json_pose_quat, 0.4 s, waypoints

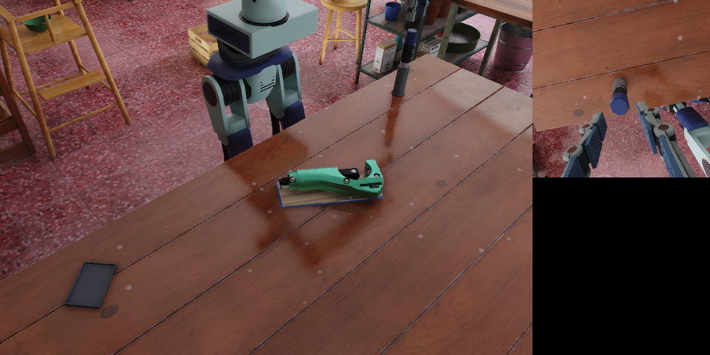R 296 393 296, 1 -1 -100, 5 -100 1, 46. Base. Camera 1040 -878 880, -55 49 -68, 66 75 0
{"arm": {"position": [0.296, 0.393, 0.296], "rotation": [0.003, 1.000, 0.025, 0.003], "gripper": 0.046}, "base": [0.000, 0.000, 0.000]}

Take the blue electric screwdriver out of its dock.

{"arm": {"position": [0.296, 0.395, 0.275], "rotation": [0.000, 1.000, 0.026, 0.001]}}
